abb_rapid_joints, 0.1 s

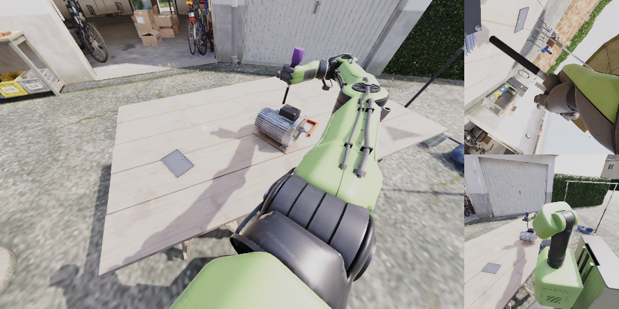R joints -9 90 28 90 -7, 408 -702 322, 99 -15 -8, 14 98 -12, 0, tips 26 62 118, 17 54 122, 6 38 71, -9 34 64. Torso joints 604. Base. Head -48 50. Camera 102 -59 595, 43 -48 -77, -74 -67 0
MoveAbsJ [-8.8,89.8,27.8,89.9,-6.8], vmax, fine, tool0;
g_MoveTo 0.0;
Set_thumb [26.4,62.1,118.5];
Set_index [16.7,54.5,122.2];
Set_middle [6.2,37.6,70.9];
Set_ring [-9.2,34.0,64.3];
Set_torso [604.4];
Set_base [0.0,0.0,0.0];
Set_head [-48.0,49.9];

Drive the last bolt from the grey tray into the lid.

MoveAbsJ [-8.9,90.4,27.8,90.3,-6.5], vmax, fine, tool0;
Set_thumb [12.4,82.9,104.6];
Set_index [21.4,32.6,110.4];
Set_middle [6.3,38.4,67.7];
Set_ring [-9.4,36.5,59.7];
Set_head [-47.9,50.0];
